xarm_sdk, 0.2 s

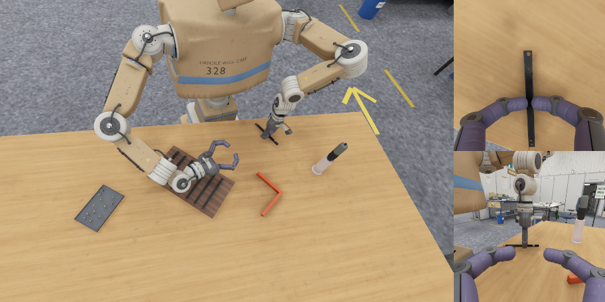R 367 -77 894, -26 97 0, 97 26 0, 34, tips 0 -25 131, 0 25 131. L 288 155 767, 0 0 -100, 33 -94 0, 4, tips 0 11 130, 0 -10 131. Base. Camera 727 -344 1637, -42 28 -86, 36 92 12
right.set_servo_cartesian([366.5, -77.0, 893.5, -87.6, -89.8, 12.3])
right.set_gripper_position(227)
right.move_thumb(0.0, -25.3, 130.5)
right.move_index(0.0, 25.1, 130.7)
left.set_servo_cartesian([287.7, 155.4, 767.3, -179.8, 0.0, 19.3])
left.set_gripper_position(25)
left.move_thumb(0.0, 10.8, 130.0)
left.move_index(0.0, -9.6, 130.7)
base.move(0.0, 0.0, 0.0)

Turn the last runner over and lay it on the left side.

right.set_servo_cartesian([366.5, -77.2, 894.0, -89.5, -89.9, 14.3])
right.set_gripper_position(228)
right.move_thumb(0.0, -25.2, 130.5)
right.move_index(0.0, 25.2, 130.6)
left.set_servo_cartesian([286.6, 154.5, 799.3, -179.8, 0.0, 19.3])
left.set_gripper_position(0)
left.move_thumb(0.0, 2.8, 124.9)
left.move_index(0.0, 3.3, 122.7)
base.move(0.1, -0.2, 0.0)
